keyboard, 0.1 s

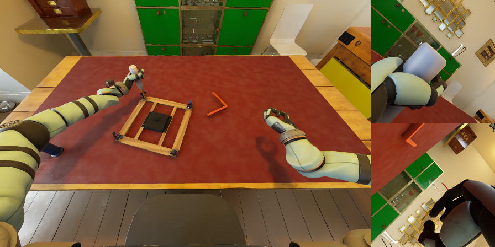R 354 368 304, 54 1 84, -84 5 54, 1, tips 15 29 90, 15 50 92, 6 36 62. L -186 365 519, 99 -7 15, 15 7 -99, 0, tips 31 -55 86, 16 -29 61, 5 -28 60. Base. Head 0 46. Camera 540, 0 84 55, 100 0 0

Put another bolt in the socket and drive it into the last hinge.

L> w1
